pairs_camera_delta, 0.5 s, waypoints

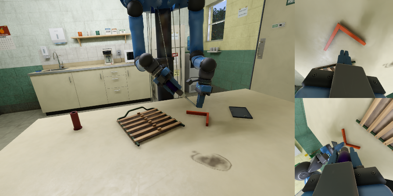R 153 -45 752, 72 69 7, -61 59 53, 38. L 293 41 788, -8 94 33, -1 33 -94, 2. Base. Camera 412, -8 -94 -33

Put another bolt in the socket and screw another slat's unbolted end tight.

R: position x=-1 y=-1 z=-1 rotation rx=-0.4 ry=+0.4 rz=+0.4 grip=-9 | L: position x=-1 y=+0 z=-1 rotation rx=+0.1 ry=+0.1 rz=+0.0 grip=-2 | base forward=+0 left=+0 turn_left=+0.0
